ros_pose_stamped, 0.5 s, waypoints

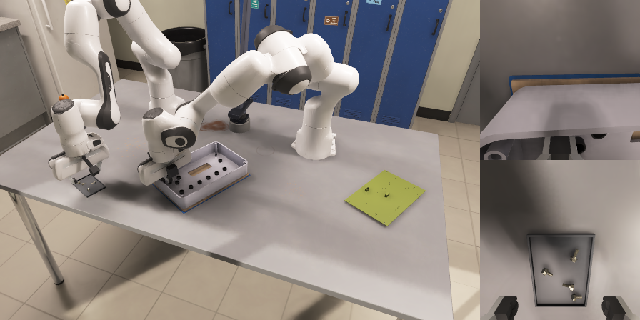R 593 -369 57, 0 0 -100, 93 -37 0, 80. L 483 -87 37, -6 3 -100, -89 45 7, 0. Camera 1345 541 880, -75 -30 -59, -37 93 -1
right_pose: {position: {x: 0.5929, y: -0.3687, z: 0.0565}, orientation: {x: -0.826, y: -0.563, z: -0.001, w: 0.002}}
right_gripper: {position: 0.0797}
left_pose: {position: {x: 0.4834, y: -0.0866, z: 0.0367}, orientation: {x: 0.525, y: -0.851, z: -0.031, w: 0.017}}
left_gripper: {position: 0.0000}

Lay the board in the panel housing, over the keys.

right_pose: {position: {x: 0.5928, y: -0.3689, z: 0.0567}, orientation: {x: -0.826, y: -0.563, z: -0.001, w: 0.002}}
left_pose: {position: {x: 0.4995, y: -0.0063, z: 0.0788}, orientation: {x: 0.596, y: -0.802, z: -0.028, w: 0.010}}
left_gripper: {position: 0.0150}
